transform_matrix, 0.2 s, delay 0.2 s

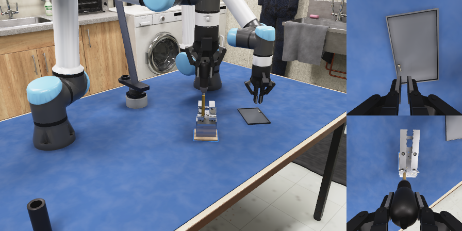R 438 -19 272, -4 3 -100, 71 71 -1, 35. L 429 335 68, 1 0 -100, -69 -72 -1, 10. Camera 1119 -760 592, -68 59 -44, 66 75 -1
right matrix: -0.706 0.707 -0.040 0.438 0.707 0.707 0.026 -0.019 0.047 -0.010 -0.999 0.272; gripper: 0.035
left matrix: 0.725 -0.689 0.006 0.429 -0.689 -0.725 0.004 0.335 0.002 -0.006 -1.000 0.068; gripper: 0.010

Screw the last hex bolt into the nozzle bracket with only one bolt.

right matrix: -0.706 0.708 -0.039 0.438 0.707 0.707 0.026 -0.019 0.046 -0.009 -0.999 0.270; gripper: 0.000
left matrix: 0.725 -0.689 0.004 0.429 -0.689 -0.725 0.004 0.335 0.000 -0.006 -1.000 0.068
